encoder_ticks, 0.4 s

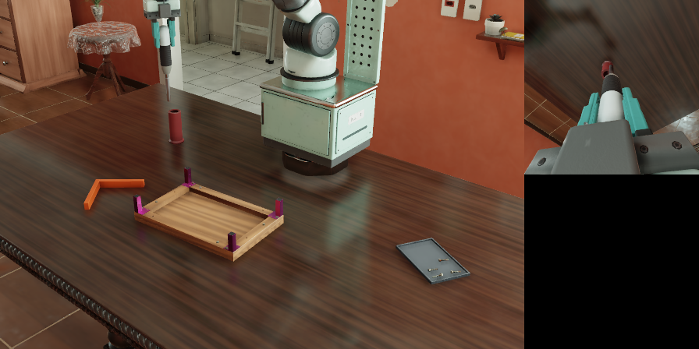R joints 9 33 -69 111 -144 -62 24, 202 -396 330, 1 1 -100, 88 -48 0, 32. Camera 1365 983 815, -67 -58 -46, -65 76 0
2154,2422,1258,3310,407,1340,2326,32

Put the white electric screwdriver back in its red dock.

2239,2437,1278,3313,424,1357,2262,0
